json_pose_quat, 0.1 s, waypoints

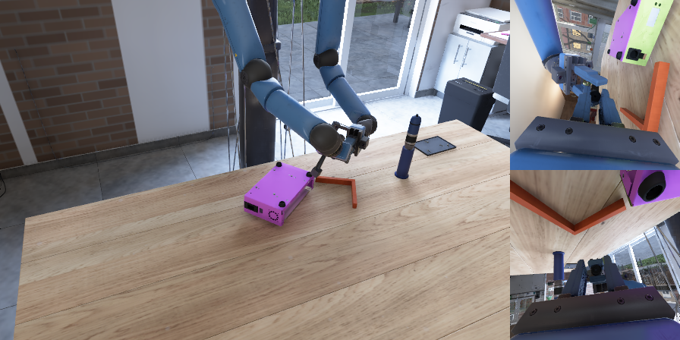R 481 41 879, -43 60 -67, -81 -58 0, 34. L 465 62 881, 59 -81 0, 0 0 -100, 19. Base. Camera 1356 -606 1547, -77 31 -56, 37 93 0
{"right": {"position": [0.481, 0.041, 0.879], "rotation": [0.187, -0.813, 0.416, 0.361], "gripper": 0.034}, "left": {"position": [0.465, 0.062, 0.881], "rotation": [0.219, -0.219, 0.672, -0.672], "gripper": 0.019}, "base": [0.000, 0.000, 0.000]}

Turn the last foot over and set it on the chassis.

{"right": {"position": [0.480, 0.043, 0.879]}, "left": {"gripper": 0.000}}
